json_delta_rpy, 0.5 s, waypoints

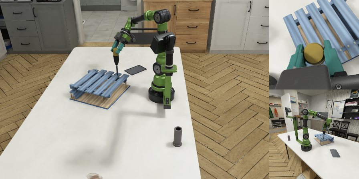R 301 -109 275, 46 55 -70, 77 -64 -1, 36. Camera 27 1501 971, 8 -85 -52, -100 -8 -3

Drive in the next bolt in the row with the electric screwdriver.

{"arm": {"position": {"x": -0.9, "y": 0.1, "z": -7.1}, "rotation": {"roll": -0.4, "pitch": 0.0, "yaw": 0.1}, "grip": 0.00}}
